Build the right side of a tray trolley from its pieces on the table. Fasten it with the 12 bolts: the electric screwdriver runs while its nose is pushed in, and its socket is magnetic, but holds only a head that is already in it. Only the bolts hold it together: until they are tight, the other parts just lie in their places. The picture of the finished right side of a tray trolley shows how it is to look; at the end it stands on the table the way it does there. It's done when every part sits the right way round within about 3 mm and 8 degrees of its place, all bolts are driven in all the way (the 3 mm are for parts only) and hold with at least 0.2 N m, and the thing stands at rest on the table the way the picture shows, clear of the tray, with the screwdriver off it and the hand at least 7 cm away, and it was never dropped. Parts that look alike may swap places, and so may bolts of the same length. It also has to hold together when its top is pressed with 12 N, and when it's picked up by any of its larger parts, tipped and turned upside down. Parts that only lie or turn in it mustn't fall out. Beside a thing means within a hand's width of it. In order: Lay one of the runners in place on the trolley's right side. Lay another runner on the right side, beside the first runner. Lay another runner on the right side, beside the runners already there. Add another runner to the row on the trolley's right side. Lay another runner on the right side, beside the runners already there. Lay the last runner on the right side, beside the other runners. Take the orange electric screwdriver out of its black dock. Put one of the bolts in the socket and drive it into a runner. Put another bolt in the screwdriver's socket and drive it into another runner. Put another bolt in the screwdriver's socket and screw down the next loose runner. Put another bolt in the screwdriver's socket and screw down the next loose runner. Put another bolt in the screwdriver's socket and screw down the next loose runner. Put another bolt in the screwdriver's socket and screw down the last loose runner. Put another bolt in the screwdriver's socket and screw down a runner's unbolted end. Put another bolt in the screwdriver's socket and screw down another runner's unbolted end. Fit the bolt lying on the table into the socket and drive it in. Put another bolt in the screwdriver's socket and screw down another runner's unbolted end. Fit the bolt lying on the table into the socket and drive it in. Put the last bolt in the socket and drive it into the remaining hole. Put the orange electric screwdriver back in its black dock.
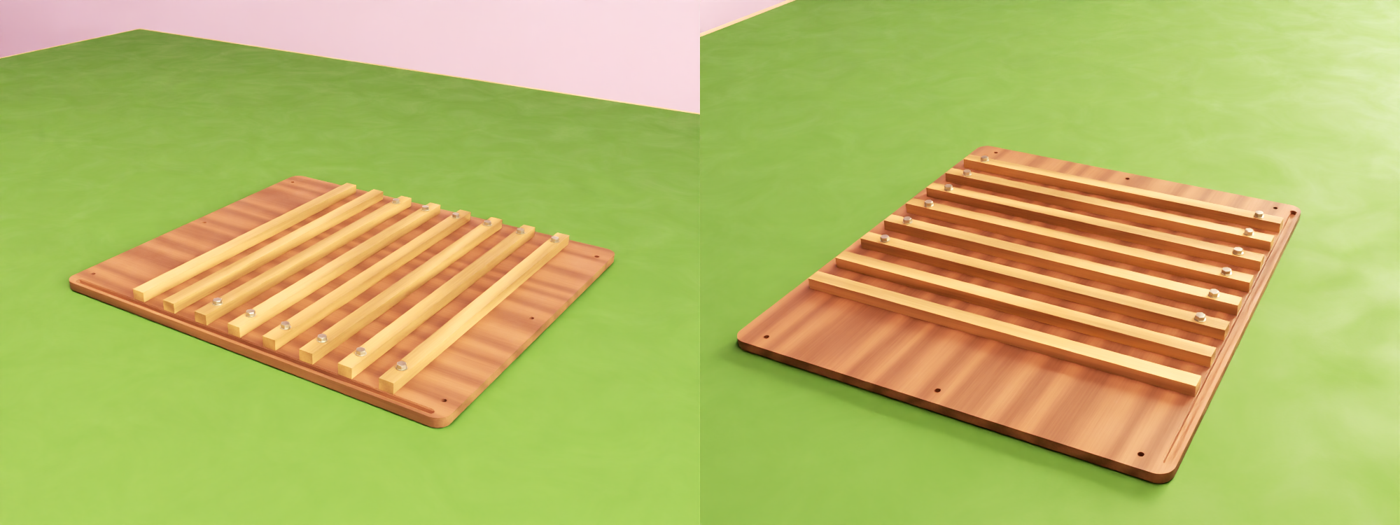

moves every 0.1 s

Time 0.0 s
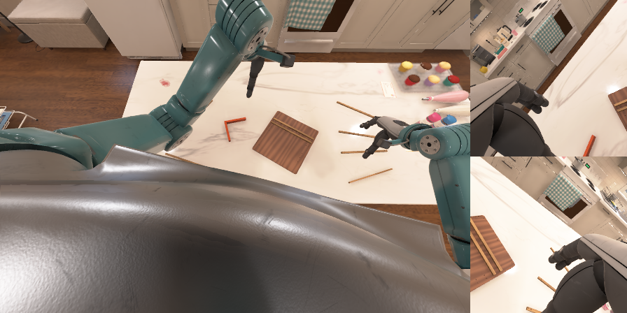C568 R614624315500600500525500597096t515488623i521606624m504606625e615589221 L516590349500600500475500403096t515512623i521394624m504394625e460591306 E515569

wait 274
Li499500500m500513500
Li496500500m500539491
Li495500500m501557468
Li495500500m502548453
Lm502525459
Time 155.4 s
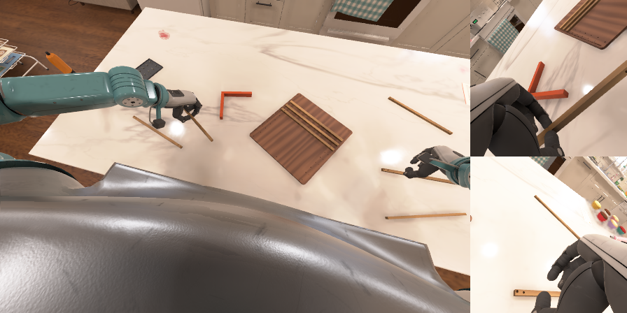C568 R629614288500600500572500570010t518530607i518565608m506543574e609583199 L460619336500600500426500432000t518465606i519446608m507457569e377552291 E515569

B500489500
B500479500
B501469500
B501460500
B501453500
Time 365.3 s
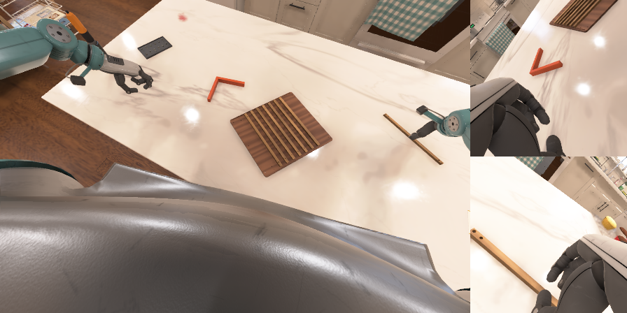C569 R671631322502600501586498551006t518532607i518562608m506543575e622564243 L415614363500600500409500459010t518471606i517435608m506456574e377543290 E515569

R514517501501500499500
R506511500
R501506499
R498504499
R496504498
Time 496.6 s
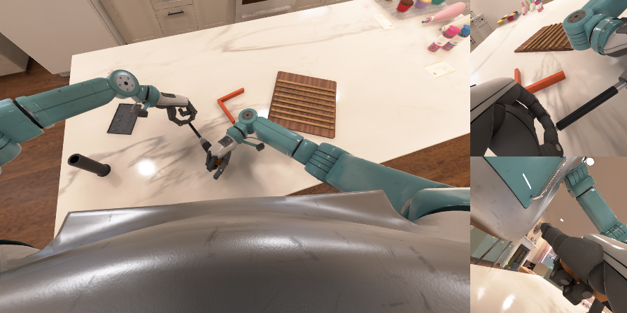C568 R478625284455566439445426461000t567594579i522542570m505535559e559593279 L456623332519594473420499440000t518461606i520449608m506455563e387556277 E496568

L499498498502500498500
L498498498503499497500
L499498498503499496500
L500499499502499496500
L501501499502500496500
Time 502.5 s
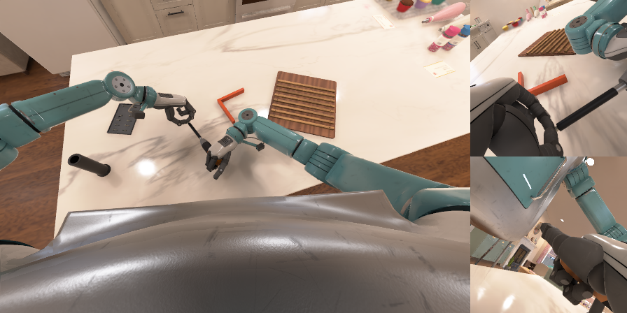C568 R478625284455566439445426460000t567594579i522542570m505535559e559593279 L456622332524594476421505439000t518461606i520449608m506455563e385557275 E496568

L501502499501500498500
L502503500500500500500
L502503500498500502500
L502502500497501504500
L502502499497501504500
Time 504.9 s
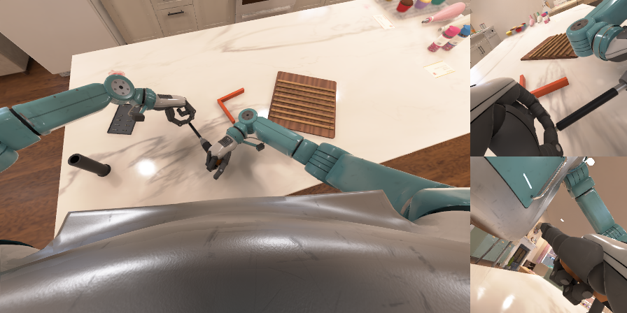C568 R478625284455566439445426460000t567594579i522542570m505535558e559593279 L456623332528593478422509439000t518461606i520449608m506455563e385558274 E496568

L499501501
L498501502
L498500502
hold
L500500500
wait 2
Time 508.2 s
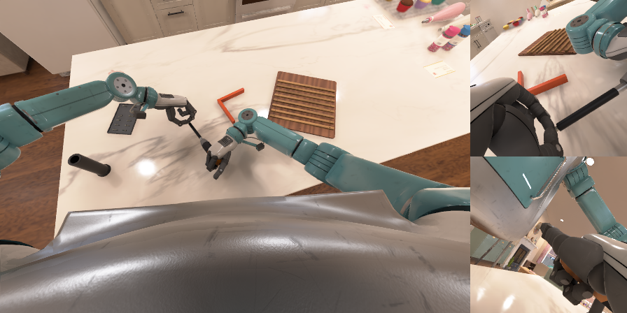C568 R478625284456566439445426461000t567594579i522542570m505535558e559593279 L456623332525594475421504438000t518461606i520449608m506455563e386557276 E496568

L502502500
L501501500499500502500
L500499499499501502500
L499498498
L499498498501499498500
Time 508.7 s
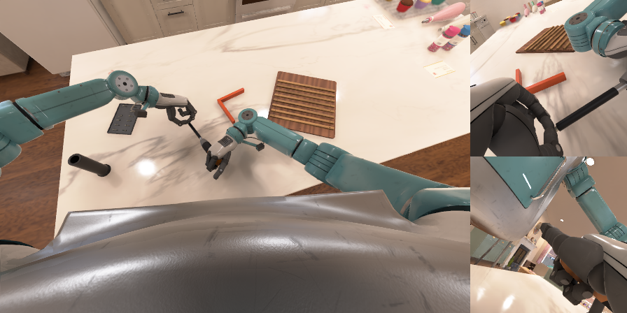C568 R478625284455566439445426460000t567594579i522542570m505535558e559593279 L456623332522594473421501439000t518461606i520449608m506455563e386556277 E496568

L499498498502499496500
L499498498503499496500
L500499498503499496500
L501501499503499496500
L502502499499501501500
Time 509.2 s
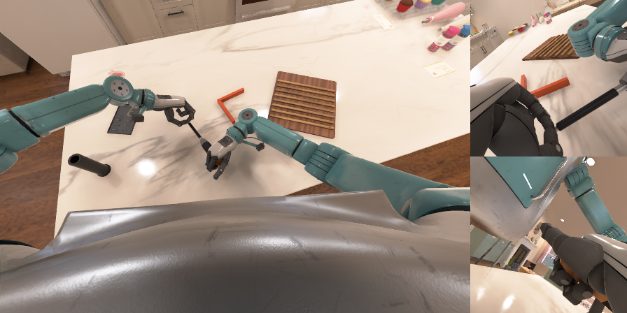C568 R478625284455566439445426460000t567594579i522542570m505535558e559593279 L456623332529593478422509438000t518461606i520449608m506455563e384558273 E496568

L503502500494502507500
L503502500494502508500
L502500500497501505500
hold
hold
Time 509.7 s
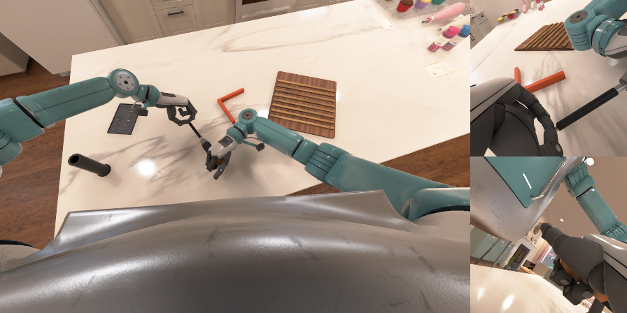C568 R478625284455566439445426461000t567594579i522542570m505535558e559593279 L456623332520594472421498439000t518461606i520449608m506455563e387556277 E496568

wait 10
L500500499t502494497
L500501500
L499501501
L499501502
L499500502
L499500501t502494496
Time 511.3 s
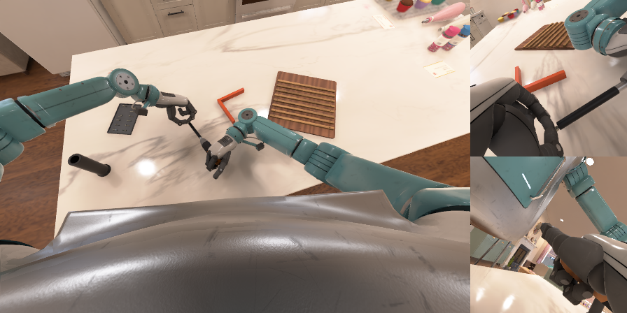C568 R478625284456566439445426461000t567594579i522542570m505535558e559593279 L456623333520594471421498439000t518461606i520449608m506455563e387556278 E496568

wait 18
Lt501494496
hold
hold
hold
hold
hold
hold
hold
hold
hold
hold
hold
hold
hold
hold
hold
hold
hold
Lt500494496
hold
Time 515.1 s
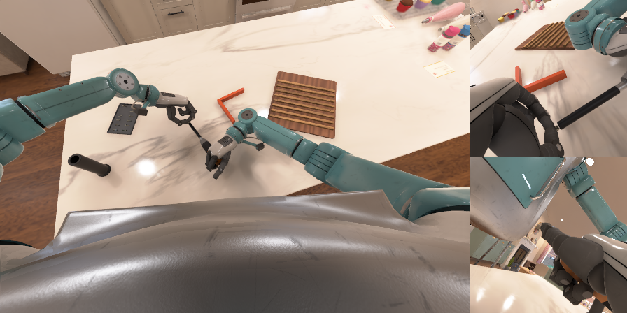C568 R478625284456566439445426461000t567594579i522542570m505535558e559593279 L456623333520594471421499439000t519461606i520449608m506455563e387556278 E496568

hold
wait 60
Lt500494496
hold
L501500500502499498500
L501501500504498495500
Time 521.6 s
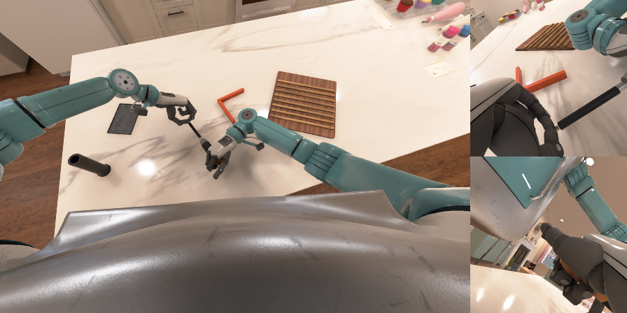C568 R478625284456566439445426461000t567594579i522542570m505535558e559593279 L456623333521594473421500439000t519461606i520449608m506455563e387557277 E496568

L500501499504499496500
L500501499
L502500499
hold
hold
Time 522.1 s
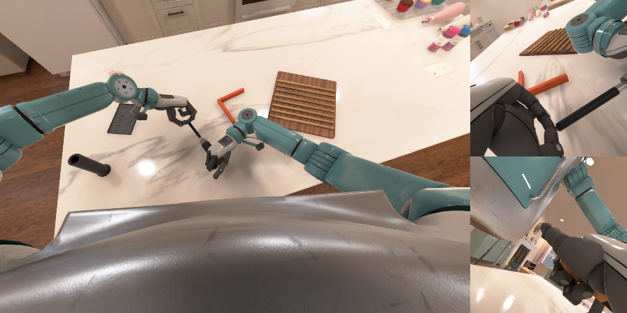C568 R478625284456566439445426461000t567594579i522542570m505535558e559593279 L456624333525594476422505438000t519461606i520449608m506455563e386558275 E496568

L500498499
L499498499500500499500
L498499500501499499500
L499500500501499498500
L500501500501500498500
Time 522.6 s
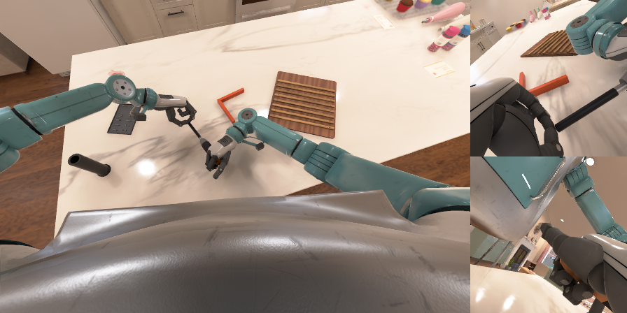C568 R478625284456566439445426460000t567594579i522542570m505535558e559593279 L456623332526594477422506438000t518461606i520449608m506455563e385558274 E496568

L501502501500500500500
L501502501499500502500
L501502501498501504500
L501502501497501504500
R500499500 L501501500497501504500
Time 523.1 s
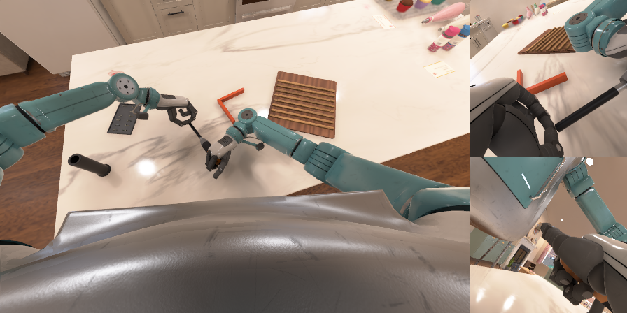C568 R478625284456566439445426461000t567594579i522542570m505535558e559593279 L457624333523594475421503438000t518461606i520449608m506455563e387558276 E496568

L500500499497500503500e502493506
L500498499501500498500
L499498499506499492500
L498499499506498492500
L499500499
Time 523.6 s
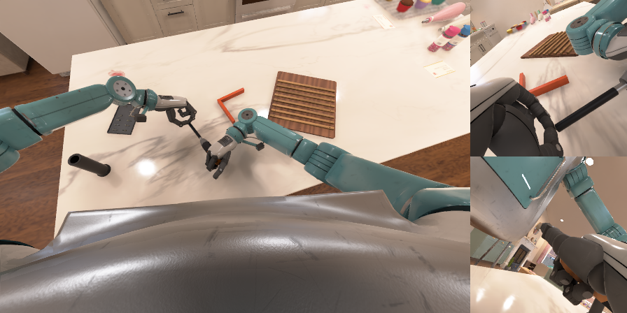C568 R478625284456566439445426461000t567594579i522542570m505535558e559593279 L457624332529593479422509438000t518461606i520449608m506455563e385558274 E496568

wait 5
Lt500495497
hold
hold
hold
hold
Lt500498499i500502499
Lt500501500i500499500
hold
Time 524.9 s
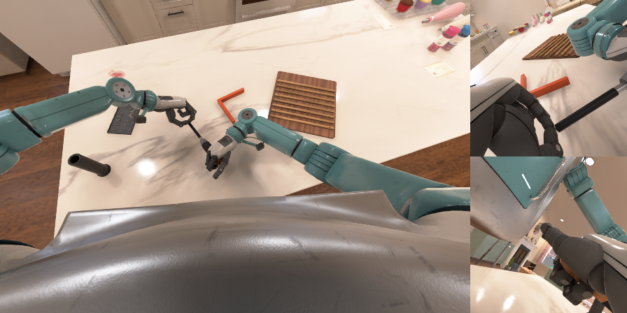C568 R478625284456566439445426461000t567594579i522542570m505535558e559593279 L457624332529593479423510437000t518461606i519448608m506455563e385558274 E496568

Lt500502500i500498500
Lt500503500i500497500
Lt500504500i500496500
Lt500504500i499493500m500501505
Lt500502500i499495500m500502507
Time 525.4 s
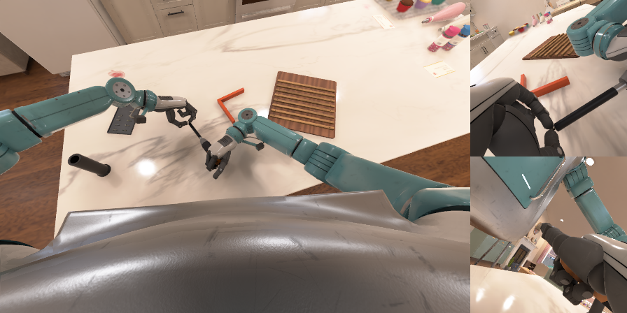C568 R478625284456566439445426461000t567594579i522542570m505535558e559593279 L457624332529593479423510437000t518465606i519444608m506455564e385558274 E496568

Lm500502508
Lm500500506
Lm500499505
hold
hold
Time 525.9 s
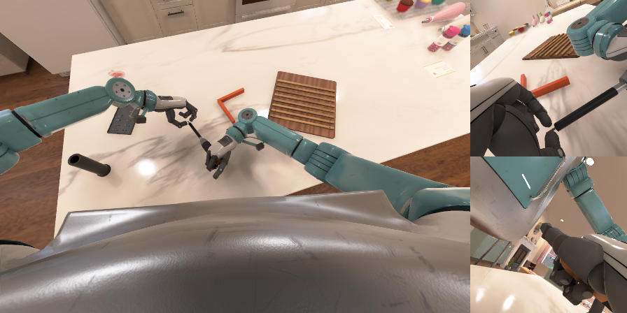C568 R478625284456566439445426461000t567594579i522542570m505535558e559593279 L457624332529593479423510437002t518466606i519440608m506457573e385558274 E496568

hold
hold
hold
hold
hold
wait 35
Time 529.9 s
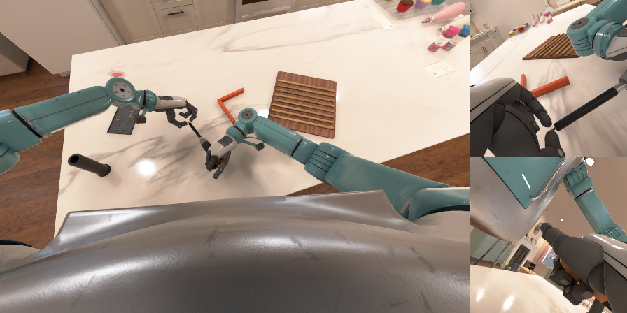C568 R478625284456566439445426461000t567594579i522542570m505535558e559593279 L457624332529593479423510437002t518466606i519440608m506456574e385558274 E496568

hold
hold
hold
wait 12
R501499499
R502499497
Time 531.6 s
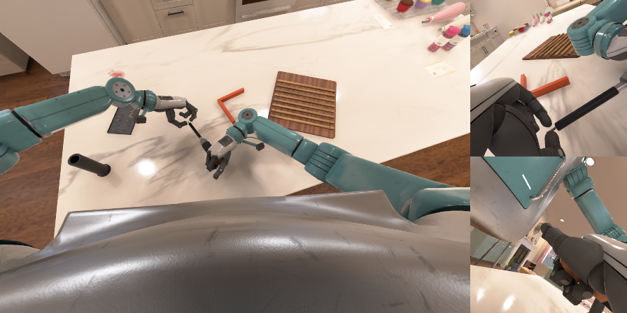C568 R478625284456566439445426461000t567594579i522542570m505535558e559593279 L457624332529593479423510437002t518466606i519440608m506456574e385558274 E496568

R504499493
R507497490
R510494490499501500500 L499500500
R511490492496502500500 L496500499500499501500
R512483499492505499500e519501495 L487500497501497502500
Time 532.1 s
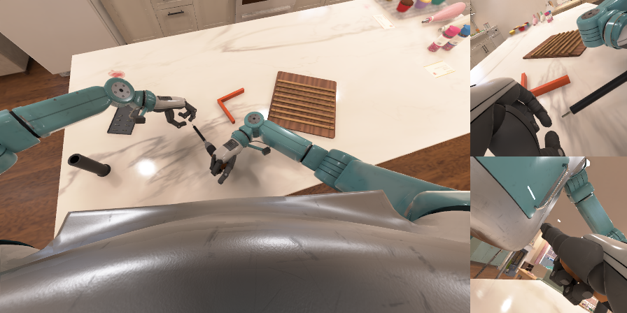C568 R483622279455563437444425465000t567594579i522542570m505535558e566595275 L455624332528594479423509436002t518466606i519440608m506456574e384558273 E496568

R512476507488507499500 L478500494502494502500
R512468516483510499500 L467501492503491504500
R512463523479512498500 L457501491503489506500
R513461528478513498500 L451500493503487506500
R513462531477513498500e519496499 L449500496503486506500
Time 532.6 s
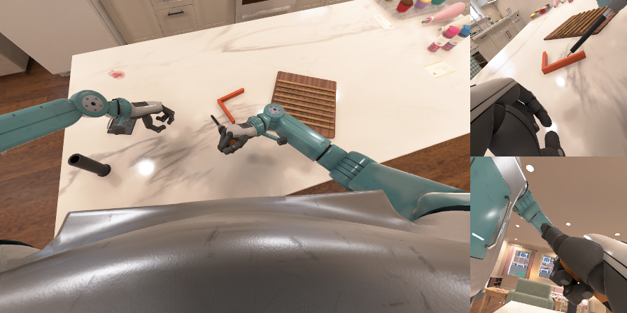C568 R489605288444544430438422501000t567594579i522542570m505535558e576595273 L437624329524596489435507425002t518466606i519440608m506456574e374552261 E496568

R515463533477513498500 L449501501502487507500
R517465534477513498500 L450501506502487507500e491487485
R519468535477514498500 L450501511502487507500
R521470535477514498500e518498492 L450501515501488506500
R525474536478514498500e516501489 L452501519501489506500
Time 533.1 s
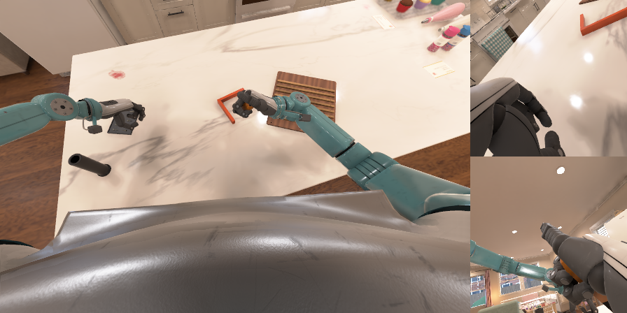C568 R499584309426513434442438553000t567594579i522542570m505535558e586592272 L406625335513599497456503410002t518466606i519440608m506456574e369547254 E496568

R528477537478514498500e514501489 L453501522501489507500
R530480537477513498500 L454501524501489507500
R532484536477513498500e516497490 L456501525501489506500
R534488535478513498500 L461501524500491505500
R535492532479513498500e516495490 L466501522500492505500
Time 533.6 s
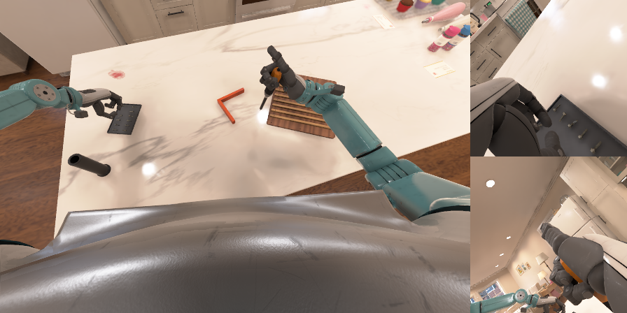C568 R516574329412491453458470585000t566594579i522542570m505534558e595590266 L383625348503600499473500404002t518466606i519440608m506456574e372548259 E496568

R532497528482511498500 L474500517500494504500
R525502522486509498500i500502494 L483500511500496503500
R517504515491506499500 L491500505
R509506508495503499500 L497500502501499501500
R504506503
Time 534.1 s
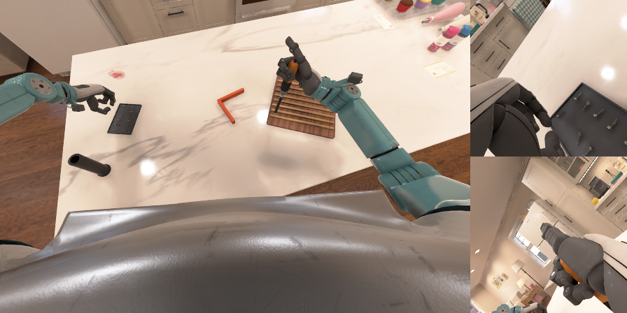C568 R526575338407485466468488594000t566594579i522541570m505534558e600588264 L376625352500600500478500402002t518466606i519440608m506456574e374550263 E496568

R501505501
R500502500500500500500
hold
R500500499500500499500i501502494
hold
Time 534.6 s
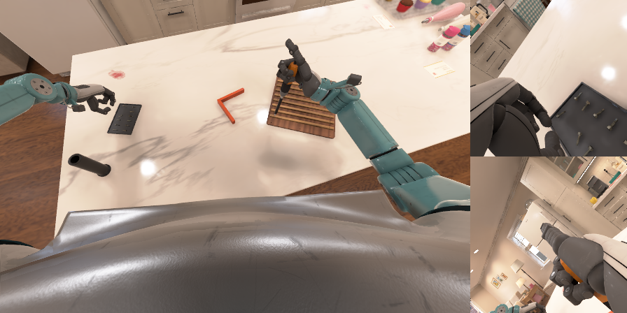C568 R526577339407485467468489594000t566594579i522541570m505534558e600588264 L376626352500600500478500402002t518466606i519440608m506456574e374550263 E496568

hold
hold
hold
hold
hold
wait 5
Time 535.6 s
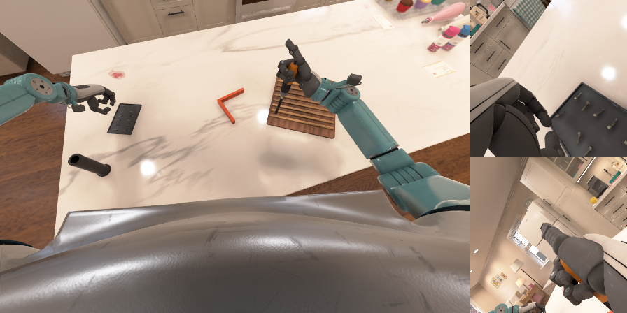C568 R526577338407485467468489594000t566594579i522541570m505534558e600588264 L376626352500600500478500402002t518466606i519440608m506456574e374550263 E496568

hold
hold
hold
hold
hold
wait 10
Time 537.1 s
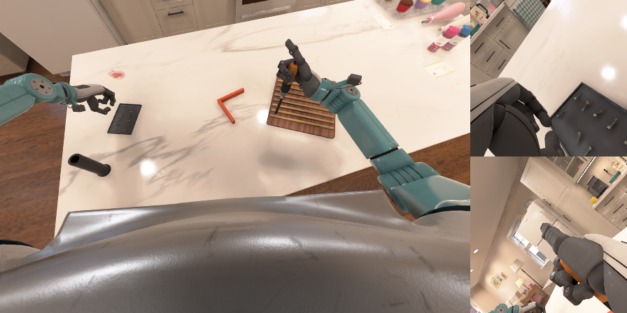C568 R526577338407485467468489594000t566594579i522541570m505534558e600588264 L376626352500600500478500402002t518466606i519440608m506456574e374550263 E496568

hold
hold
hold
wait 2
R500501502
R500503503
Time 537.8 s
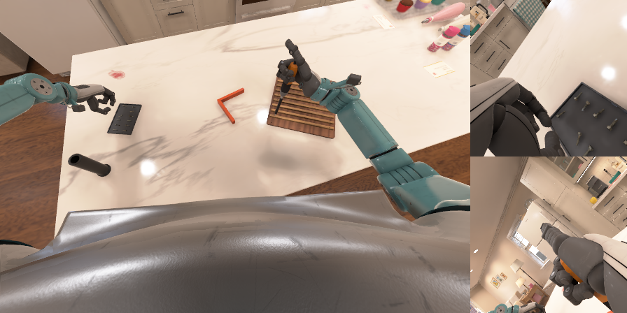C568 R526577339407485467468489594000t566594579i522541570m505534558e600588264 L376626352500600500478500402002t518466606i519440608m506456574e374550263 E496568

R500504504
R500504504
R500502503
R500501502
R500501501
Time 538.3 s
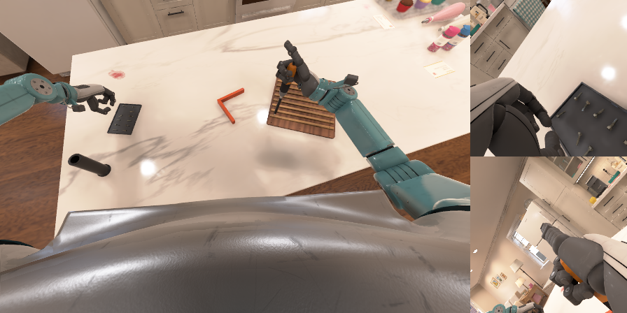C568 R526579341407485466468489594000t566594579i522541570m505534558e598589265 L376626352500600500478500402002t518466606i519440608m506456574e374550263 E496568

R500502500
R500502500
R500502500
R500502500
hold
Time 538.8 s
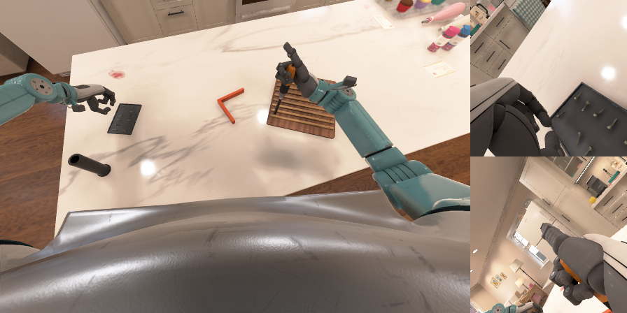C568 R526580341407485466468489594000t566594579i522541570m505534558e598589265 L376626352500600500478500402002t518466606i519440608m506456574e374550263 E496568

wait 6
R500501500
R500503500
hold
R500502499
R500502499
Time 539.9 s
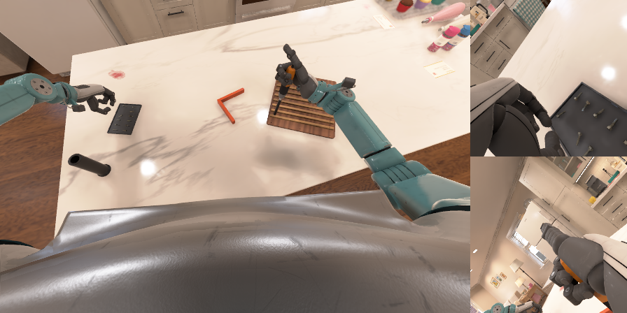C568 R526581341407485467468489594000t566594579i522541570m505534558e597589265 L376626352500600500478500402002t518466606i519440608m506456574e374550263 E496568

R500502500
R500502500
R500503500
R500504500
hold
R500504500
hold
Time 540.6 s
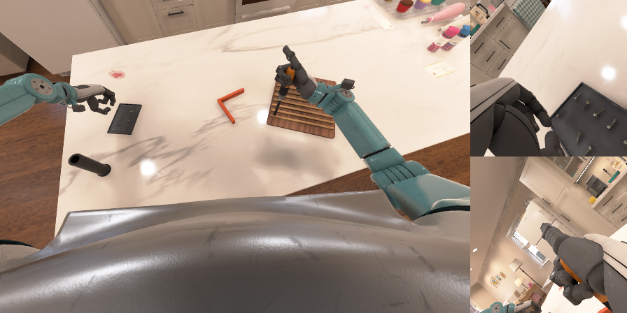C568 R526582341407486466468488594000t567594579i522541570m505534558e597590265 L376626352500600500478500402002t518466606i519440608m506456574e374550263 E496568

R500504500
hold
R500504500
hold
R501504500
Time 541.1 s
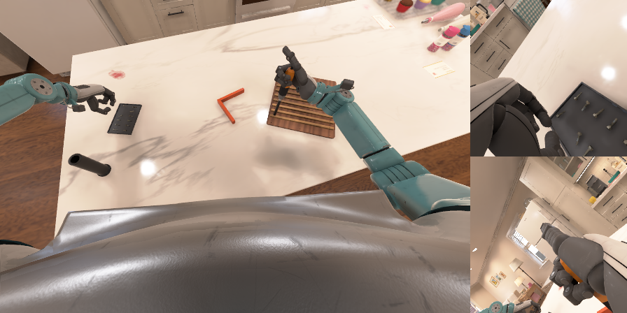C568 R526583341407486466468488594000t567594579i522541570m505534558e597590265 L376626352500600500478500402002t518466606i519440608m506456574e374550263 E496568

hold
R500504500
R500504500
hold
hold
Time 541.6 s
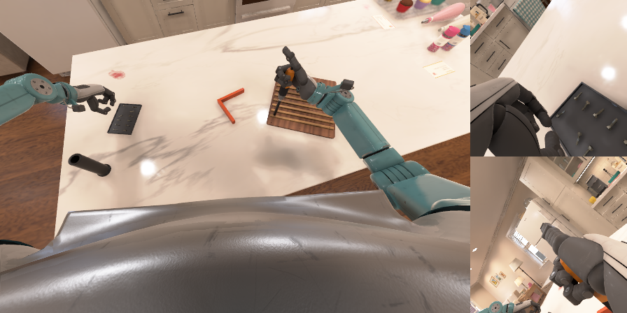C568 R526583341407486466468488594000t567594579i522541570m505534558e597590265 L376626352500600500478500402002t518466606i519440608m506456574e374550263 E496568

R500505500
hold
hold
hold
hold
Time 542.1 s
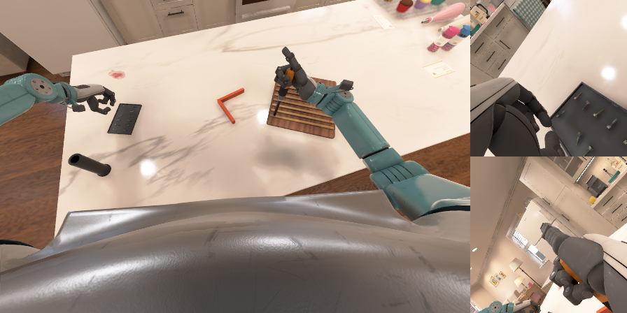C568 R526583341407486466468488594000t567594579i522541570m505534558e597590265 L376626352500600500478500402002t518466606i519440608m506456574e374550263 E496568

R501504500
hold
hold
hold
R500505500
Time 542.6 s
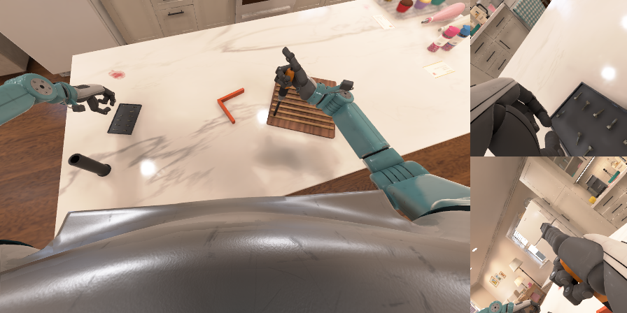C568 R526583341407486466468488594000t567594579i522541570m505534558e597590265 L376626352500600500478500402002t518466606i519440608m506456574e374550263 E496568

hold
hold
hold
hold
hold
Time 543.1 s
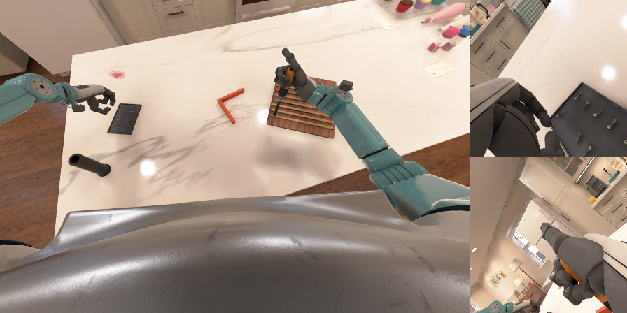C568 R526584341407486466468488594000t567594579i522541570m505534558e596590265 L376626352500600500478500402002t518466606i519440608m506456574e374550263 E496568

R501505501
hold
R500504500
hold
hold
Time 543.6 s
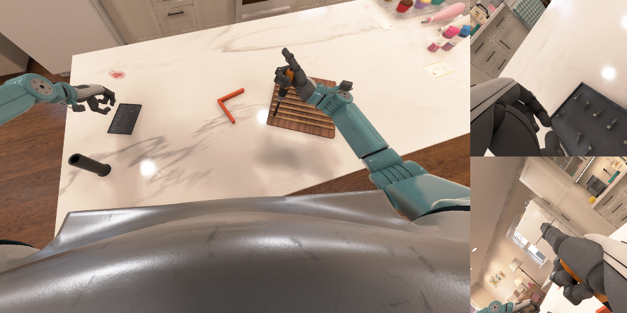C568 R526584341407486466468488594000t567594579i522541570m505534558e596590265 L376626352500600500478500402002t518466606i519440608m506456574e374550263 E496568

R501504500
R501505500
hold
hold
hold
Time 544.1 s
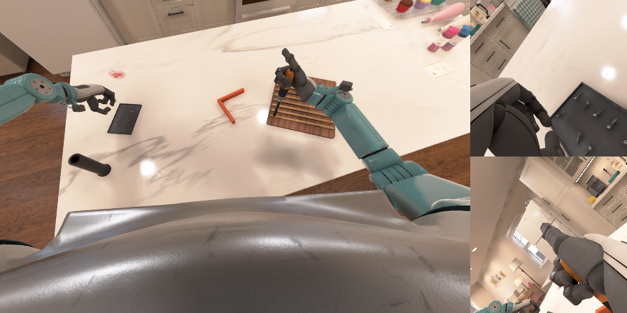C568 R526584341407486466468488594000t567594579i522541570m505534558e596590265 L376626352500600500478500402002t518466606i519440608m506456574e374550263 E496568

hold
hold
hold
hold
Re431537488
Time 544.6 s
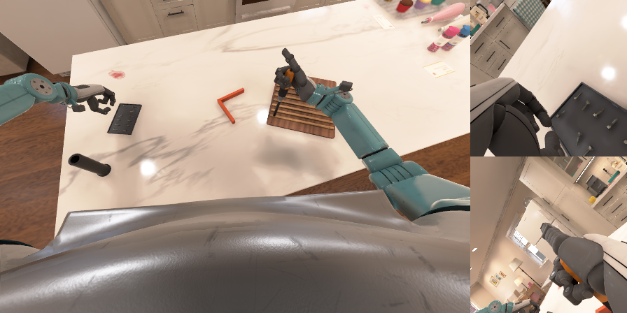C568 R526584340407487465467487594000t567594579i522541569m505534558e596590265 L376625352500600500478500402002t518466606i519440608m506456574e374550263 E496568

hold
Ri500502494
R501504500
Ri500502494
R501504501i500502494
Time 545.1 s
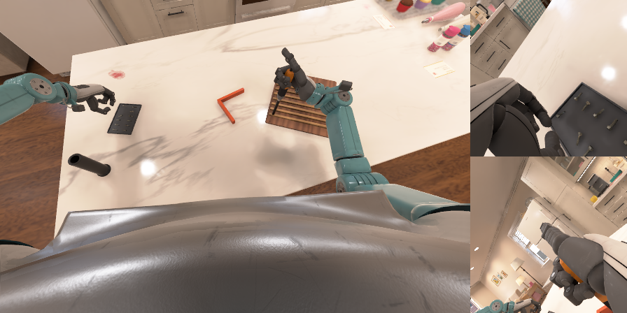C568 R526584341407486465467488594000t567594579i522540569m505534557e579599263 L376625352500600500478500402002t518466606i519440608m506456574e374550263 E496568

hold
R501504500
R501505500
hold
R501504500
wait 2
